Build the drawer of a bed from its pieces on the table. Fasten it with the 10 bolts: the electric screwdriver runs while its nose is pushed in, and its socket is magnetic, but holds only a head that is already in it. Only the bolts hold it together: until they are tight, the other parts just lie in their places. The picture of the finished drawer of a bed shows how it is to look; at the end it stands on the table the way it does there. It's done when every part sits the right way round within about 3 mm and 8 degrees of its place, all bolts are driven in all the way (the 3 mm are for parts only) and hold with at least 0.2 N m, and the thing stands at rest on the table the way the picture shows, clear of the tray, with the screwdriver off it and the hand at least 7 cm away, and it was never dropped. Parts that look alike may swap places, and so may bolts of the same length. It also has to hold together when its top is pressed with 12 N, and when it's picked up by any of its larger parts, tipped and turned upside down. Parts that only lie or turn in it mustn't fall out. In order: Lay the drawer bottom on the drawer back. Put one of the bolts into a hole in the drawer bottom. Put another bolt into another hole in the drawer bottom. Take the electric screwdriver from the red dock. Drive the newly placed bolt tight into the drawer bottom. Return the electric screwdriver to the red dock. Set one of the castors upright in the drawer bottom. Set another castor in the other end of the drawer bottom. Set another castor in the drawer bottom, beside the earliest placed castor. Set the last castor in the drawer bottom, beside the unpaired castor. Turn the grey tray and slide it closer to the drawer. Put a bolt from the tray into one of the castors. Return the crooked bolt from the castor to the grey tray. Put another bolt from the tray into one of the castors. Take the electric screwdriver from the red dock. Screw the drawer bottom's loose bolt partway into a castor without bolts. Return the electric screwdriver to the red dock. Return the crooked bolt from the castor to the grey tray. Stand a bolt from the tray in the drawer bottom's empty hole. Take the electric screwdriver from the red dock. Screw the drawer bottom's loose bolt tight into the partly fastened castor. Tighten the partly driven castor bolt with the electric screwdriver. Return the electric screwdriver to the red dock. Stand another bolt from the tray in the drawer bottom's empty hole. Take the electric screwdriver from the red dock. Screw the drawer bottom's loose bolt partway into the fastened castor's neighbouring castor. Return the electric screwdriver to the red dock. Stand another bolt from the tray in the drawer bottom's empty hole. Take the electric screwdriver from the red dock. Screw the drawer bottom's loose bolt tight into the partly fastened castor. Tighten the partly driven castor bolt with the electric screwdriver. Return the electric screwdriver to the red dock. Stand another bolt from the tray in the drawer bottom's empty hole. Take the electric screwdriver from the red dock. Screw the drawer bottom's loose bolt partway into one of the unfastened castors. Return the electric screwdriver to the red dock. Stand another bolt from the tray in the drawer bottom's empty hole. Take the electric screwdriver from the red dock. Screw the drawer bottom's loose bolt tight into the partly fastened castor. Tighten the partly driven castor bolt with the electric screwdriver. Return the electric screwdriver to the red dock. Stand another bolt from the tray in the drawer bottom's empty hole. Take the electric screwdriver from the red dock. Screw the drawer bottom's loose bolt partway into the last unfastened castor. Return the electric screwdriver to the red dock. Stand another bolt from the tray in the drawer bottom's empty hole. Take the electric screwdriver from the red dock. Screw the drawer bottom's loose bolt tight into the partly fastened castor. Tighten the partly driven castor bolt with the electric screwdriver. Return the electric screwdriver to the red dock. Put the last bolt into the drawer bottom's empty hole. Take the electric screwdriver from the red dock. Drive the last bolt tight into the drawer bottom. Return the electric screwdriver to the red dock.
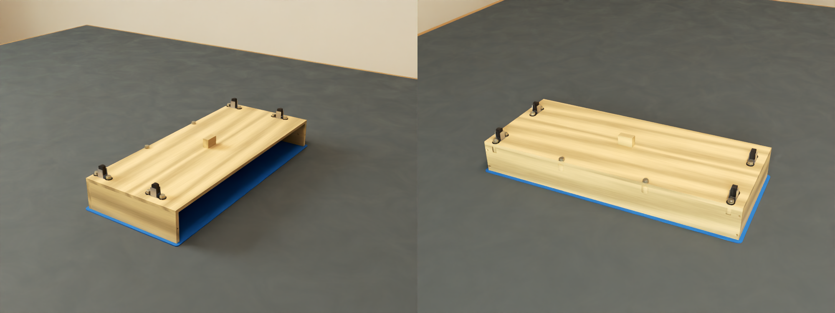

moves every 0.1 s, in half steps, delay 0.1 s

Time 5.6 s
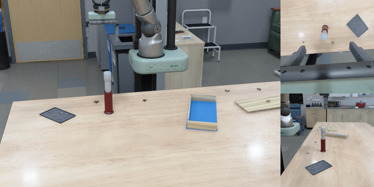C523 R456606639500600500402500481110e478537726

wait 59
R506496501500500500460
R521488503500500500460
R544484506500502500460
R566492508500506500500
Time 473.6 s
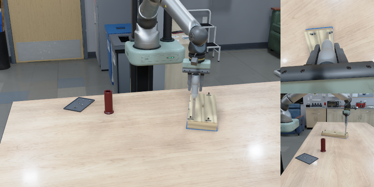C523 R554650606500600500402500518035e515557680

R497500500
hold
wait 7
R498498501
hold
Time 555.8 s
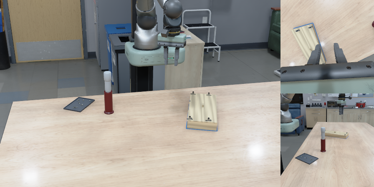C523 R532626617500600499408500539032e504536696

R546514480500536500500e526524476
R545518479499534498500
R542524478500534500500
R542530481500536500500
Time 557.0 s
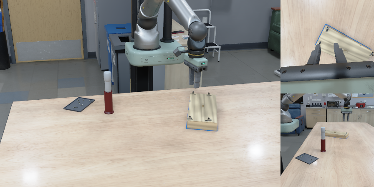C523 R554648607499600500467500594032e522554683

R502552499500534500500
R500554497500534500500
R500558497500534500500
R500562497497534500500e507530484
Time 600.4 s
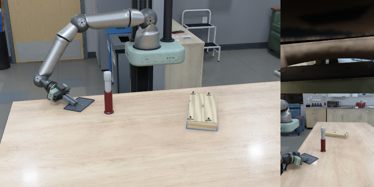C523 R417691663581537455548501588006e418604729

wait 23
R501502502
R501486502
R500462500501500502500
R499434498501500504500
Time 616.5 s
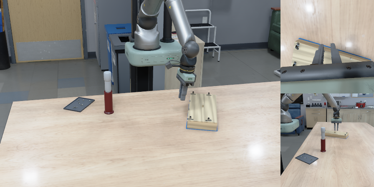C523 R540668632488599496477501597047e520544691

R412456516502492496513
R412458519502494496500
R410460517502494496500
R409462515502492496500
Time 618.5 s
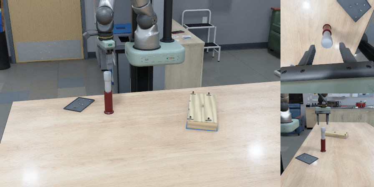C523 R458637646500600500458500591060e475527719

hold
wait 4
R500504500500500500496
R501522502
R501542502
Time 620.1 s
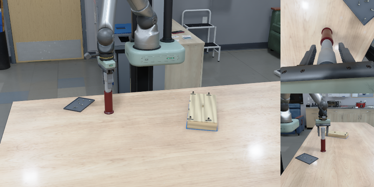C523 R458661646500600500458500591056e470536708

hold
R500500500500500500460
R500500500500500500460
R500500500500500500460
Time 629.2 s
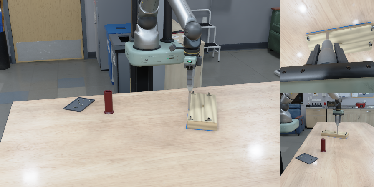C523 R553650629500600500525500597035e519539695

R500502503500460500500
R500502500500450500500e481506492
R502502499500450500500
R502502499500450500500
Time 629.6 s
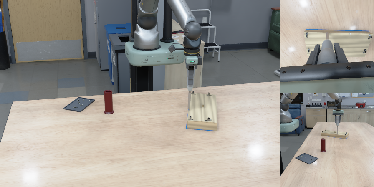C523 R553650629500600500496500600035e515540694

R504502499500448500500
R503502500500448500500
R500502503500450500500
R497502503500450500500e475506492
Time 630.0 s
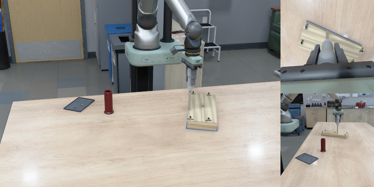C523 R553650629499600500458500591035e513540693

R496502498502448499500
R498500494502448499500
R501498494500450500500
R503496497498450501500
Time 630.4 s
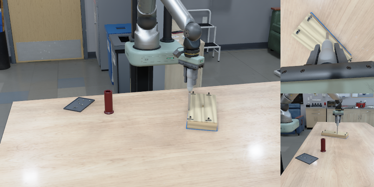C523 R553651629501600501426500568035e508543690

R504498499498450501500
R503498500498450501500
R498498501499452498500
R498498501499468498500
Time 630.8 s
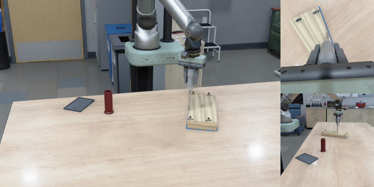C523 R553651629500600500406500535035e506544689

R498500501
hold
hold
hold
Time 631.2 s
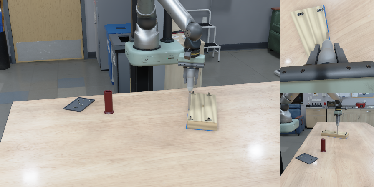C523 R553651629500600500403500526035e505544689

hold
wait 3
R500498500500488503500
R502498499500460503500e486510493
R502498499500438500500
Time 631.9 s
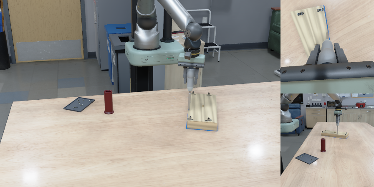C523 R553651629500600500403500522035e505544689

R500498500500430500500
R501498502500434500500
R500498500500446500500
R500498500500460500500
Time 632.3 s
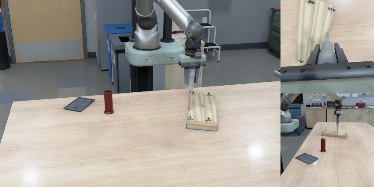C523 R553651629500600500405500468035e500547687

R500494500500470500500
R500492500500480500500
R500492500
R502490499
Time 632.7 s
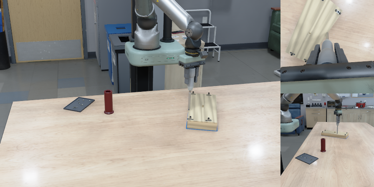C523 R553650629500600500413500450035e499548687

R502486499
R502484496
R504486492
R507488489
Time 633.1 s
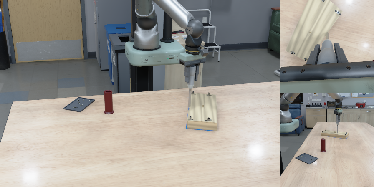C523 R553647628500600500413500450035e499547687

R506492492
R505494493
Re495506497
hold
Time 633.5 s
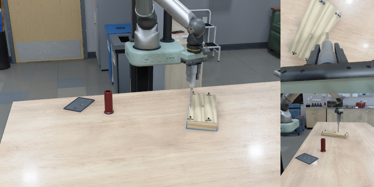C523 R555646626500600500413500450035e500548686

hold
hold
hold
hold
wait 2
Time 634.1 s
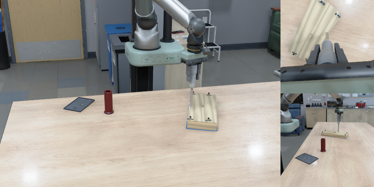C523 R555646626500600500413500450035e499548686

hold
hold
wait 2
R500498497
R504488489502506499500
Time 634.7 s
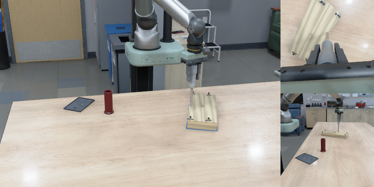C523 R555646626500600500413500450035e499548686

R506480479500514497500
R510482468500522497500
R511488463502528496500
R514494457502532496500
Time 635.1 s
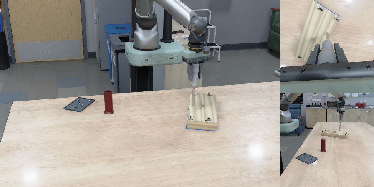C523 R557642620502600501407503465035e502551684

R514498457501534494500
R517500458501536494500
R514502454501536494500
R517502458501534494500
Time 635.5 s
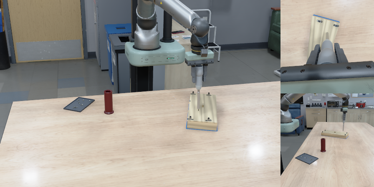C523 R560642610507600501401507491035e507557680

R512502461499534496500
R513502466498530494500
R513506471497524497500
R511512478499516498500
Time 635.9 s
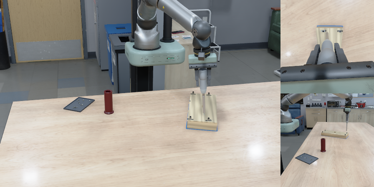C523 R563644603510599498401510514035e511562677

R507516486499508498500
R501510492
R500502497500500500500
hold
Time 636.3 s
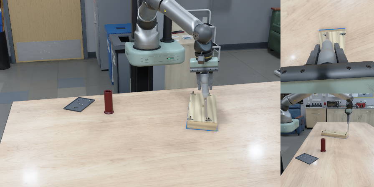C523 R564646600511599498402511517035e513565676

hold
hold
hold
hold
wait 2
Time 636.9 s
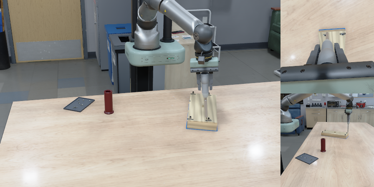C523 R564646601510599498402511517035e513565676

hold
hold
hold
hold
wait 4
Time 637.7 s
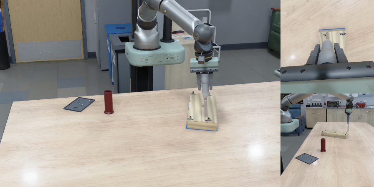C523 R564646601510599498402511517035e513565676

hold
hold
hold
hold
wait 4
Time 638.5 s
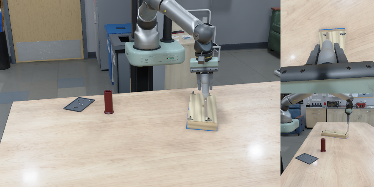C523 R564646601510599498402511517035e513565676

hold
hold
hold
hold
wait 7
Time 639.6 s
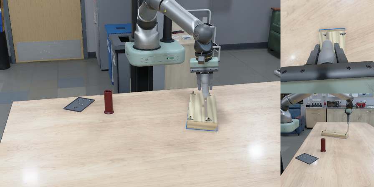C523 R564646601510599498402511517035e513565676

hold
hold
hold
hold
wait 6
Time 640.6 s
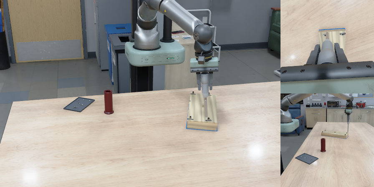C523 R564646601510599498402511517035e513565676

hold
hold
hold
hold
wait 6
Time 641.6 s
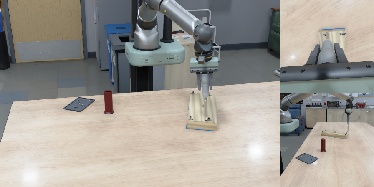C523 R564646601510599498402511517035e513565676

hold
R501500504
R503506513
R503508516
R503506513e490496500
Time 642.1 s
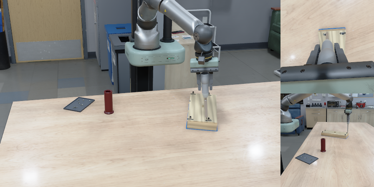C523 R565647602510599498402511517035e512563677

R502504509
R501504504
hold
R500500500
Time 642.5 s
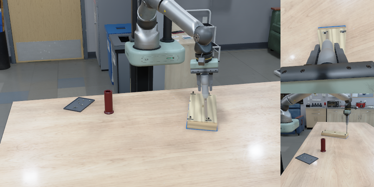C523 R565649604510599498402511517035e511563677

hold
R500502500
R500502500
R500504500
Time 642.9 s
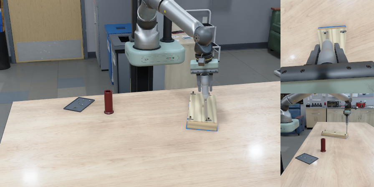C523 R565649604510599498402511517035e511564677

hold
R500502500
hold
hold
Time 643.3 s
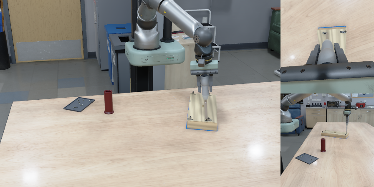C523 R565650604510599498402511517035e511564676

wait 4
R498498501
R498500501
R498500501
R498502501
R498502501
hold
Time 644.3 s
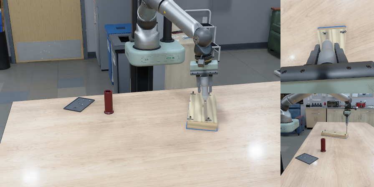C523 R565651604511599498402511517035e511564677

R500502500
hold
hold
hold
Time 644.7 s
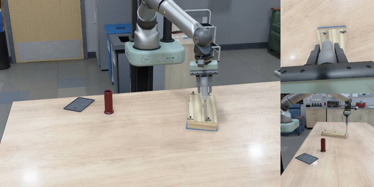C523 R565651604511599498402511517035e511564676

hold
hold
hold
R502502499
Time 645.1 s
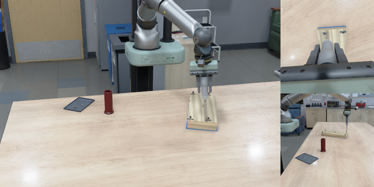C523 R565651604511599498402511517035e511564676

R503502497
hold
R501502502
R500500503
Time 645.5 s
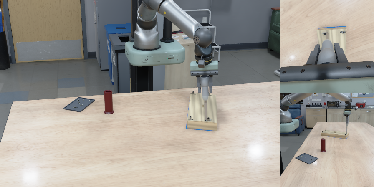C523 R565651604510599498402511517035e511564676

R497500503
R499500498
R502500496
hold
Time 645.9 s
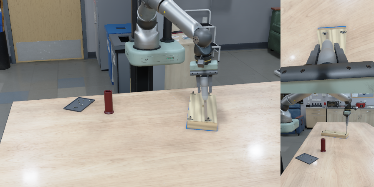C523 R565651604511599498402511517035e511564676

R500500500
R501500502500500500500
R506498501501500504500
R512498498502500509500
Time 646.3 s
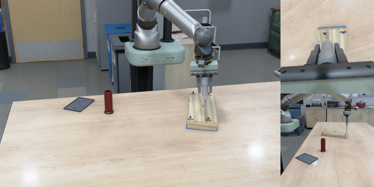C523 R565651604510599498402510517035e512565676

R516498497502500512500
R515498496503500510500
R513498497502500509500
hold
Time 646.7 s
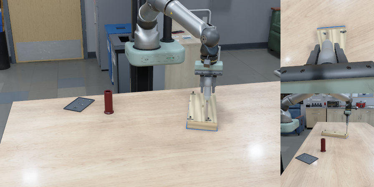C523 R568651603501600500402501517035e520568676

R503500500
R502500499500500500500
hold
hold
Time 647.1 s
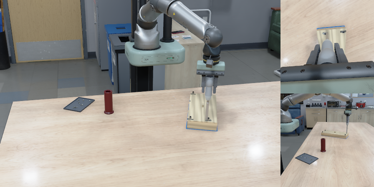C523 R569651603499600500402499517035e521568675

hold
hold
hold
hold
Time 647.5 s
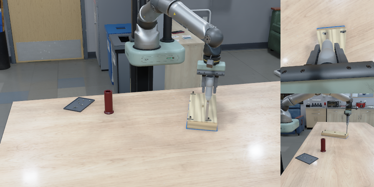C523 R569651603500600500402500517035e521568675

R502504499
hold
R502506499
R500508500
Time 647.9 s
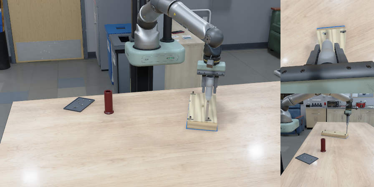C523 R569651603499600500402499517035e521569675

R500508500
R500508500
hold
hold
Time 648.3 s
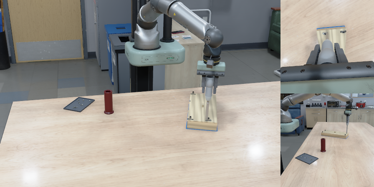C523 R569651603499600500402499517035e521569675

hold
R500508497
hold
R500508500
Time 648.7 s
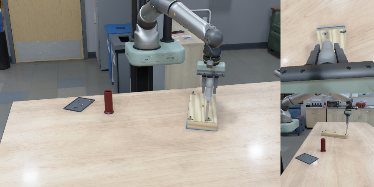C523 R569651603500600500402500517035e521569675

hold
hold
hold
hold
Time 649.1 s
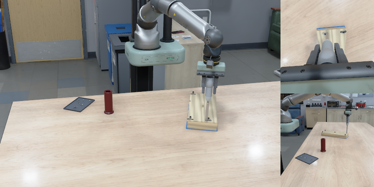C523 R569651603500600500402500517035e521569675

hold
hold
hold
hold
